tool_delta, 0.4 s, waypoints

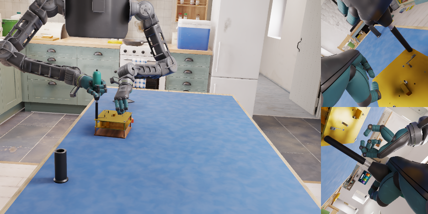R -242 360 1353, 25 11 -96, 97 4 26, 0, tips 12 35 122, 19 38 120, 6 42 76, -10 38 73. L -145 466 1421, 15 97 -17, 19 14 97, 4, tips 17 -33 106, 18 -61 108, 7 -43 74, -10 -40 66. Base. Camera 567, 2 28 96, 100 -6 0

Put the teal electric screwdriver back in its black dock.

R473499496500499500500t518535481i505478484m501501496r500502493 L500501500500500500501t500500500i500500500m500500500r500500500 B500500500
